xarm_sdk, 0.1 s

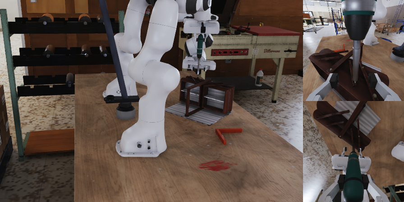R 449 133 390, 1 0 -100, -96 26 -1, 30. L 461 148 212, -34 -93 -14, -94 34 0, 56. Camera -231 -1581 674, 22 91 -34, 98 -22 3
right.set_servo_cartesian([449.4, 133.1, 390.3, -179.6, -0.1, -105.2])
right.set_gripper_position(323)
left.set_servo_cartesian([460.9, 148.0, 212.4, -178.4, -82.0, -111.6])
left.set_gripper_position(598)

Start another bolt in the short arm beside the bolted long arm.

right.set_servo_cartesian([445.1, 133.1, 391.7, -179.6, -0.1, -105.2])
right.set_gripper_position(4)
left.set_servo_cartesian([460.9, 147.9, 212.5, -178.4, -82.0, -111.7])
